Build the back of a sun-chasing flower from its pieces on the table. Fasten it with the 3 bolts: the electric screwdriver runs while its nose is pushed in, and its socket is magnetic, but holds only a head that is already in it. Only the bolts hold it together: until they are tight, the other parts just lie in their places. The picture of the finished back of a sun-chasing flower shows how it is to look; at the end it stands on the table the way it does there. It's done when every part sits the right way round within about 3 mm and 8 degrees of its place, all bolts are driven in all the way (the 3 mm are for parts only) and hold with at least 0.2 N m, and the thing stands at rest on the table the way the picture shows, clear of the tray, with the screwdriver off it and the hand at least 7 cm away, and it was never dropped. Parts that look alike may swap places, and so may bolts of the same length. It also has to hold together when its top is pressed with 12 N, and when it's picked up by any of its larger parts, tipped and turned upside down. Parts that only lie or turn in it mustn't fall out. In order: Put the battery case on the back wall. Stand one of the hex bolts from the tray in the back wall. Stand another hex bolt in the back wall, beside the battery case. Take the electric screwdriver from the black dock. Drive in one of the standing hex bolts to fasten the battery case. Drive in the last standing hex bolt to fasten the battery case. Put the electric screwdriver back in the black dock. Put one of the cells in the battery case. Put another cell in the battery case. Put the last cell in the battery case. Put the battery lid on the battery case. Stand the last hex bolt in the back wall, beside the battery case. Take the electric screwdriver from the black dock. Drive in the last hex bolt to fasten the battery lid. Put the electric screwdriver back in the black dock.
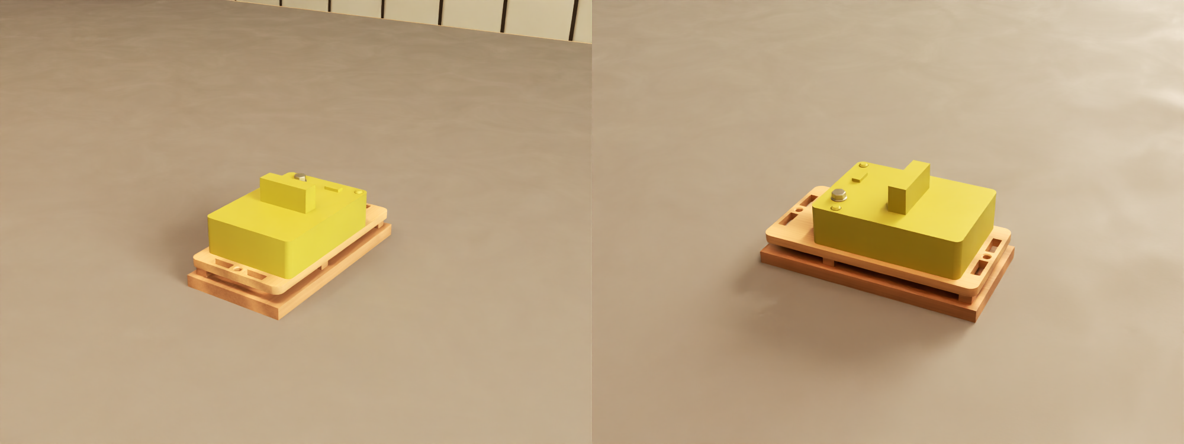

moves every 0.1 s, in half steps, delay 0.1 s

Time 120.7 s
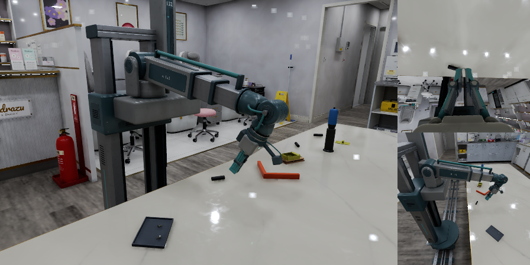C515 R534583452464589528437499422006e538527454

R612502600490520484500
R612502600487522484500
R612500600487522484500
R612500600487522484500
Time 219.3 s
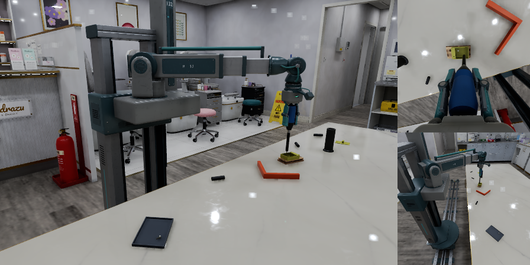C515 R595560516500600500408500460036e570503519

R496516499
R497512500
R500506500
hold
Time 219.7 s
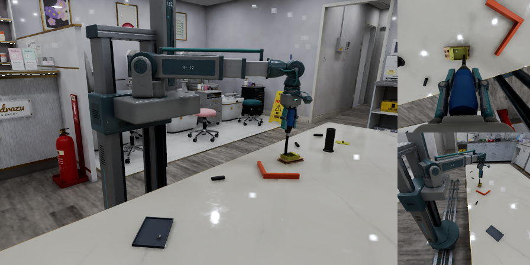C515 R594563516500600500408500460036e569506519

R500500500
hold
hold
hold
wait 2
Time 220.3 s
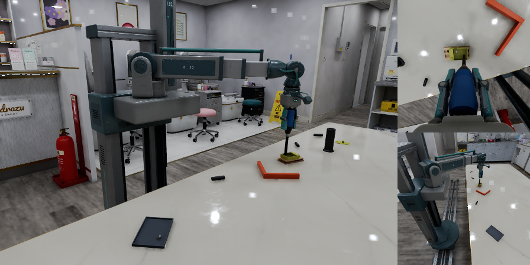C515 R594563516500600500408500460036e569506519

hold
hold
hold
hold
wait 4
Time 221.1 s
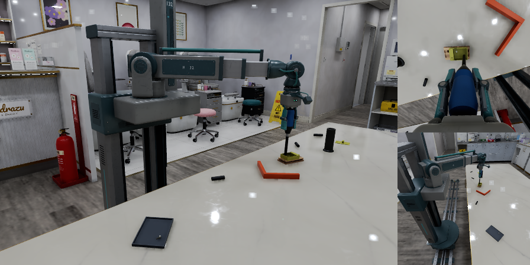C515 R594563516500600500408500460036e569506519

hold
hold
hold
hold
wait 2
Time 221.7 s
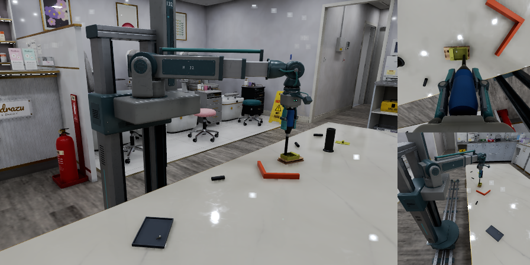C515 R594563516500600500408500460036e569506519

hold
hold
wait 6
R499500502
R499502502
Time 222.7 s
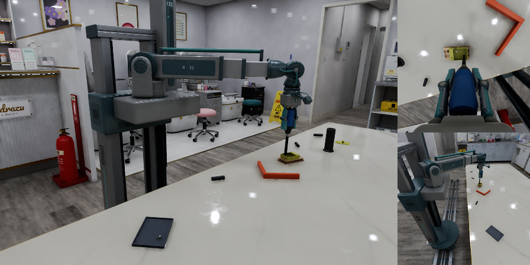C515 R594563516500600500408500460036e569506519

R499504502
R500504500
R502504501
R502504501
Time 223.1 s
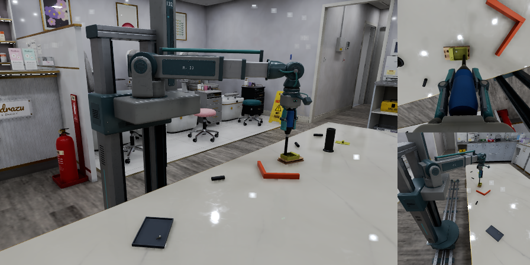C515 R594564516500600500408500460036e569507519

R502504501
R500506500
R500506500
R500506500
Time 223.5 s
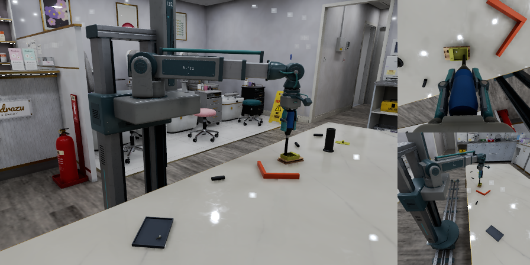C515 R594566516500600500408500460036e569508519

R500504500
R500504500
hold
R500498500
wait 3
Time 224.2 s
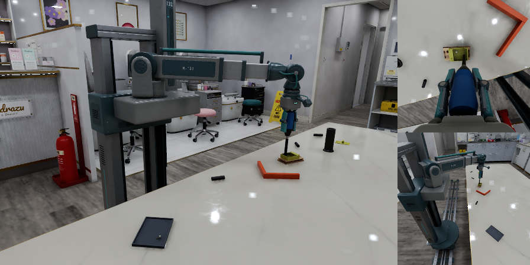C515 R594566516500600500408500460036e569508519

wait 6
R500504500
R500512500
R500518500
R500524500
R500524500
R501526498
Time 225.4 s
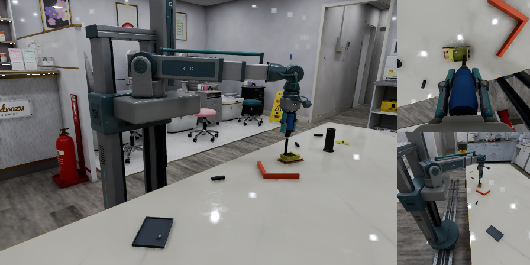C515 R594567516500600500408500460036e569509519

R503528500
R503528500
hold
hold
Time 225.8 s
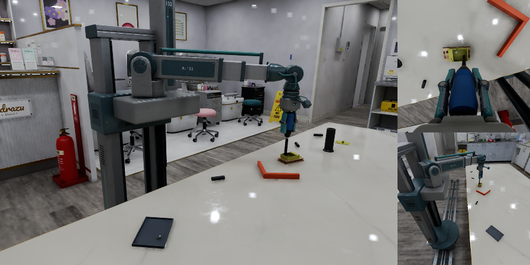C515 R594567516500600500408501460036e569510519

hold
R501528498
hold
hold
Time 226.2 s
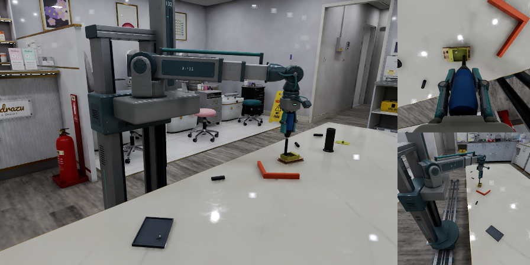C515 R594567516500600500408501460036e569510519

hold
hold
hold
hold
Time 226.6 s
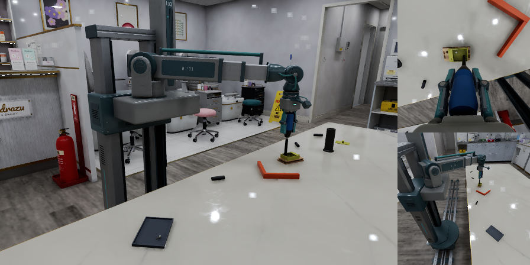C515 R594568516501600501408501460036e569510519

hold
hold
R503524500
hold
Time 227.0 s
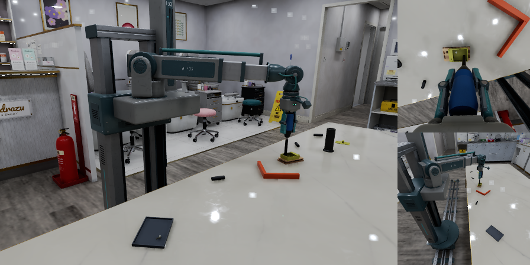C515 R594568516501600501408501460036e569510519

hold
hold
R500524500
hold
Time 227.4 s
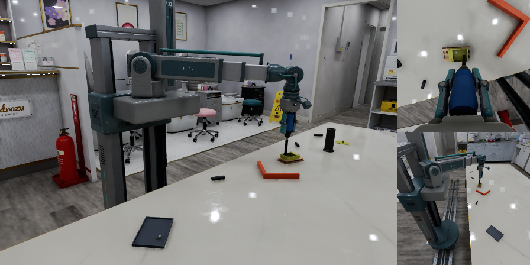C515 R594568516500600500408501460036e569510519

hold
hold
R503524500
hold
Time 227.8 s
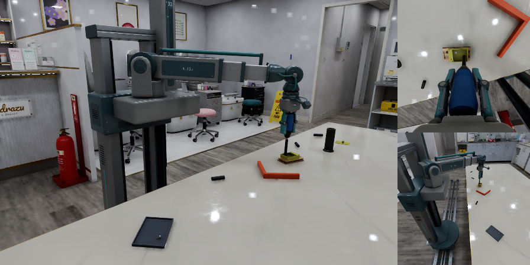C515 R594568516501600500408501460036e569510519

hold
hold
R502526501
hold
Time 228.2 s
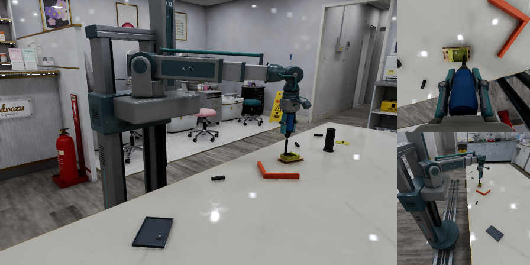C515 R594568516500600500408501460036e569510519

hold
hold
hold
hold
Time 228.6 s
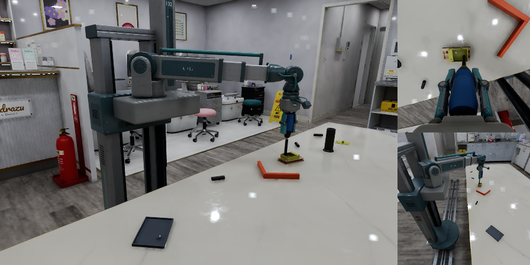C515 R594568516501600500408501460036e569510519

hold
hold
hold
hold
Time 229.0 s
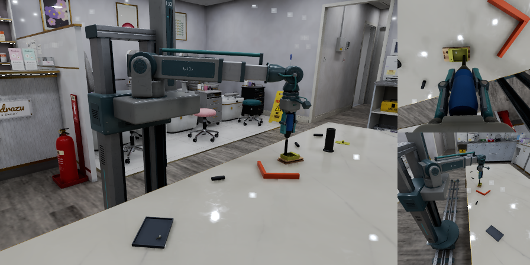C515 R594568516501600500408501460036e569510519

hold
hold
hold
hold
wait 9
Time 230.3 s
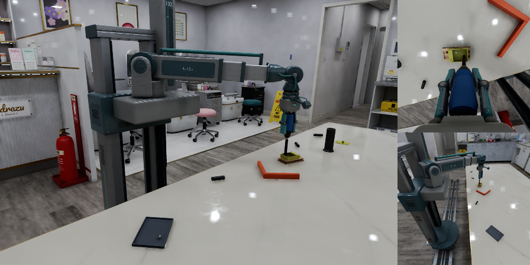C515 R594568516501600500408501460036e569510519

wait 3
R501520498
R501516498
R503506500499500502500
R503496502498500503500
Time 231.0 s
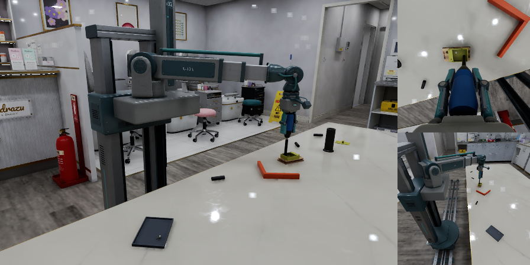C515 R594568516500600500408501460036e569510519

R511492509493500509500
R520492513489500517500
R526498518485500522500
R532500521483500525500
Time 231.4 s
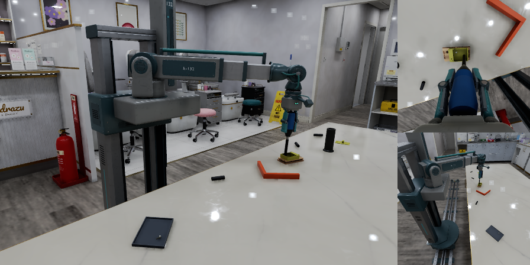C515 R596567518493600495409492460036e575509523

R534502522482498526500
R535506523480498528500
R534510522480500528500
R532512521482500526500
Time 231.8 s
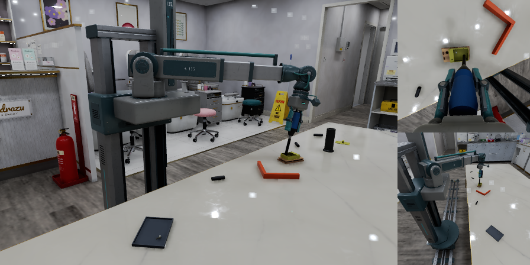C515 R602568521478596485412473461036e589512531

R531514522482500526500
R530514524482500526500
R528514522482502526500
R525514520483502525500
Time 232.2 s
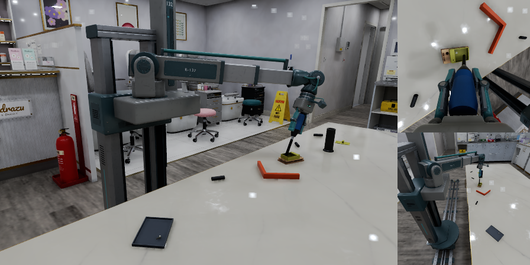C515 R606570525464590475417457465036e602517538

R520512513487502520500
R513508510492500514500
R505500504
R501492498
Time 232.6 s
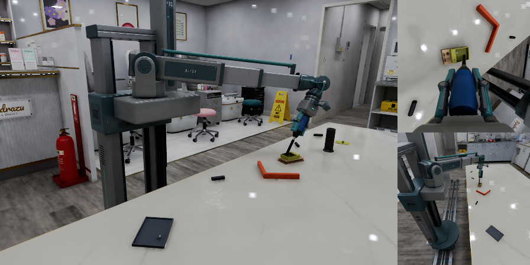C515 R609571526456585470421447469036e609521542

R500488497499500502500
R500488497
R500492500
R500494500
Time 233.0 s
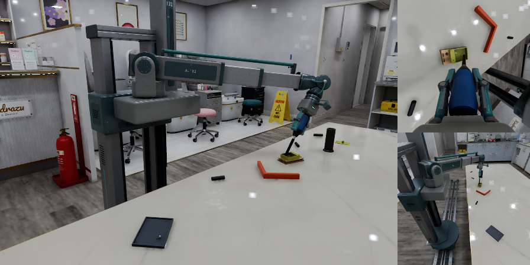C515 R609570526455584469421447469036e609520542

hold
hold
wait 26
R496494499502500497500
R492488497505500494500
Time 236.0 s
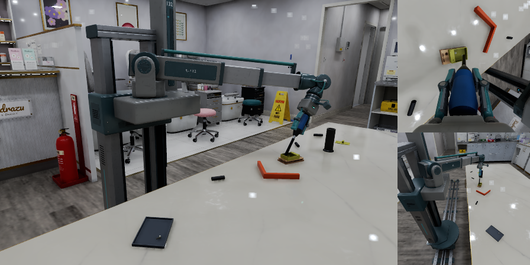C515 R609570526455584470421447469036e609519542

R485476490511500486500
R477464484516500477500
R466456478522500469500
R460454476526498462500
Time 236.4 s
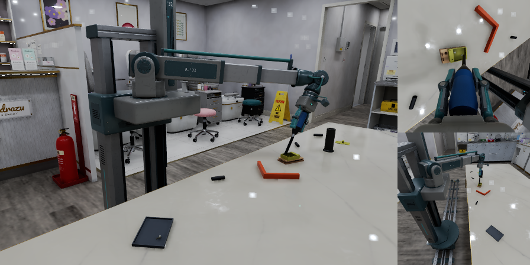C515 R607566524462589475417455466036e605515539

R466454478527498460500
R481454485524500463500
R509452502521500471500
R539452518516500477500
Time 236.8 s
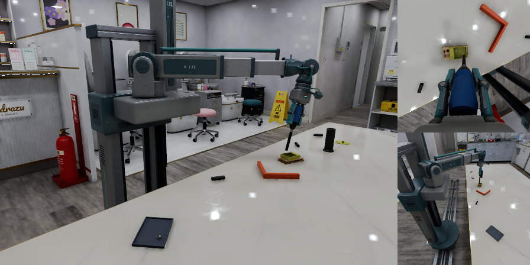C515 R602558521483598489410480461036e586503529

R571450536511500483500
R592446548507500488500
R606444556506500492500
R609440559506500492500
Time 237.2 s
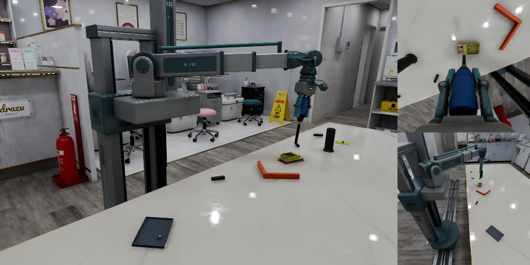C515 R614550528491599494409489460036e594495532

R611440560505502494500
R609440562505502494500
R612440561505500494500
R615442561503500492500
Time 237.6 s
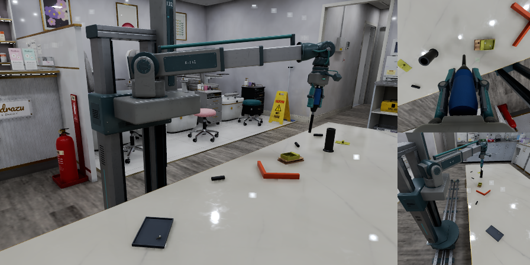C515 R630542536494600496409493460036e606489537

R617452562503500492500
R614464563503500492500
R602490558505500494500
R587516551505500494500
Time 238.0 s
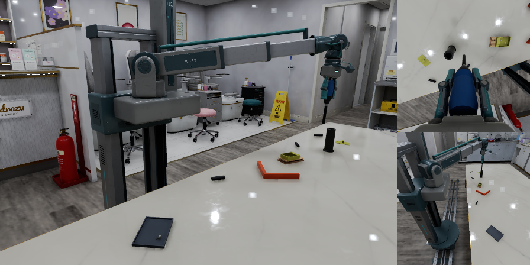C515 R648535545497600498408497460036e622482544

R565544537
R545564523
R524578512
R511588506
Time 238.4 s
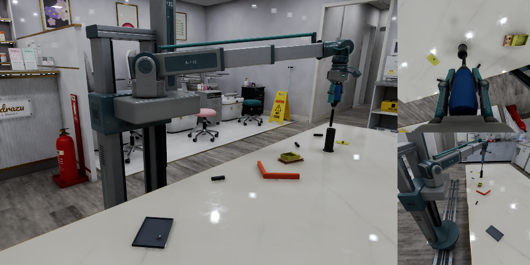C515 R658544551499600500408499460036e634489550

R503594502
R500596500
R498588499
R500578497
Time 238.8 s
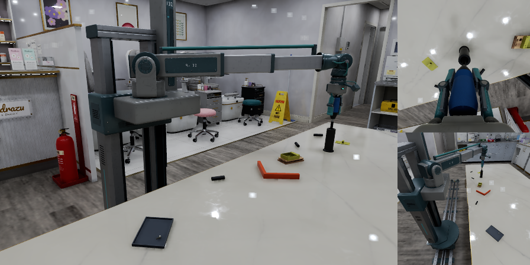C515 R659559551499600500408499460036e634503550

R500558497
R498544499
R498528499
R498520499
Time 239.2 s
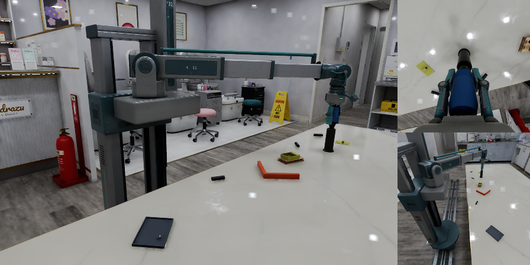C515 R659567551500600500408500460036e634509549

R498514499
R498508499
hold
hold
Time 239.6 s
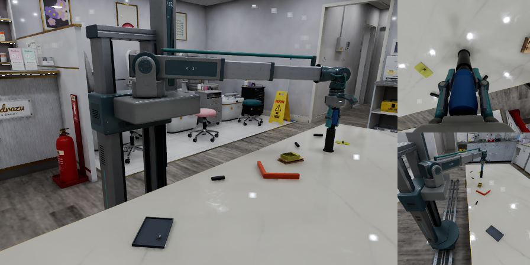C515 R659570551500600500408500460036e634512549

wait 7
R500500500500500500526
hold
hold
hold
hold
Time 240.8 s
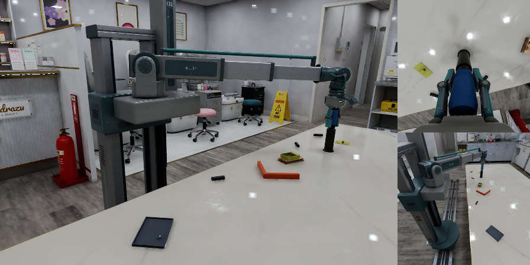C515 R659570551500600500408500460052e634512549

hold
hold
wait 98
R500496500
R500490500
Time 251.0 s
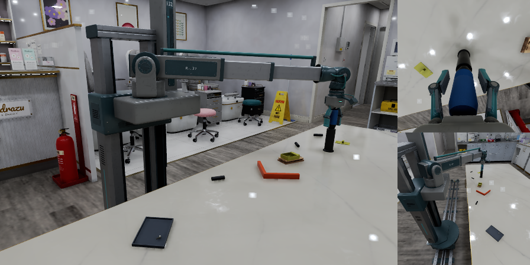C515 R659570551500600500408500460062e634512549

R500476500
R500458500
R501440498
R501422498
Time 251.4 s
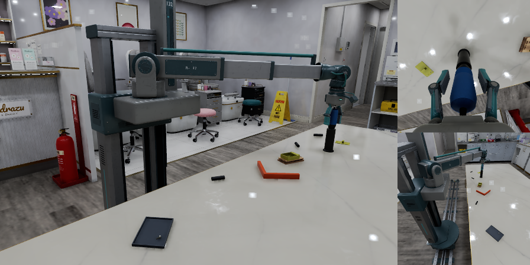C515 R659567551500600500408500460062e634509549

R500410500
R499402502
R499406507
R502420517498502499500
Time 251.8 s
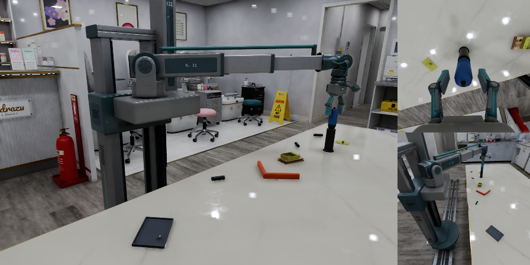C515 R659554551500600500408500460062e634498549

R506444531497506498500
R510478552494508498500
R515512574491512495500
R521546596488514496500
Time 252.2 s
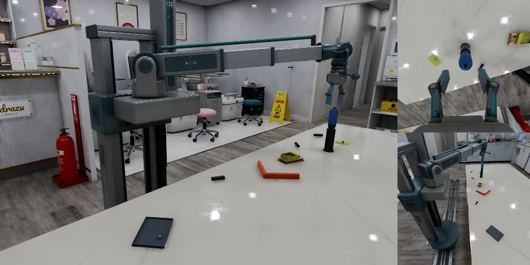C515 R660544556501600498407500463062e634489557

R522568610487516494500
R525580620485518496500
R525582622485518496500
R525582622484520495500
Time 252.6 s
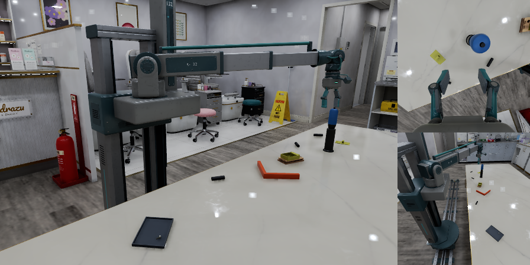C515 R663552571502600492405500470062e637496571

R524584621484518495500
R525582620485518496500
R528582619485518496500
R529580618484518498500
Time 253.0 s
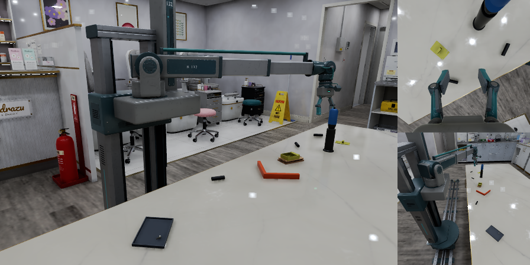C515 R667565590503598483402500480062e641509592

R527582616484518498500
R524582611486518499500
R520582600488516498500
R516580579491512498500
